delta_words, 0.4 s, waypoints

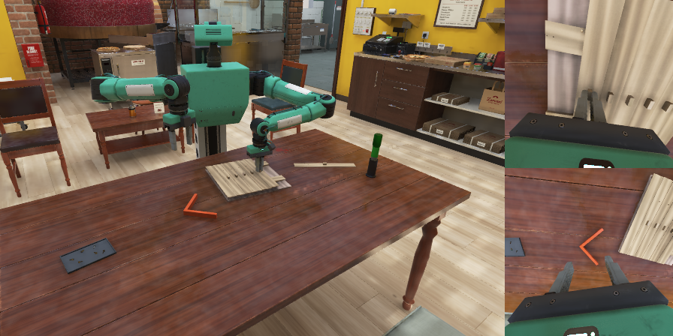R -256 476 1142, 0 100 0, 64 0 77, 60. L 39 711 1412, 0 100 -1, -91 0 -41, 7. Base. Camera 747, 0 45 89, 100 -1 0

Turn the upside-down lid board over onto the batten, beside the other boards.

R right 0 L left 1 down 1 away 2 close 7 B500500500
